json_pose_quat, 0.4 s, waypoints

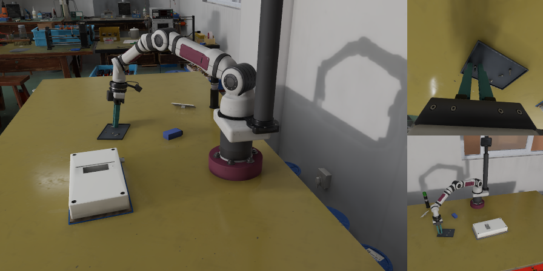R 374 -426 776, 17 3 -98, -17 99 0, 12. Camera 314 918 1303, -20 -89 -41, -97 22 0
{"arm": {"position": [0.374, -0.426, 0.776], "rotation": [0.087, -0.086, 0.992, 0.006], "gripper": 0.012}}

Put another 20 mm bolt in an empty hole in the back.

{"arm": {"position": [0.373, -0.427, 0.777], "gripper": 0.000}}
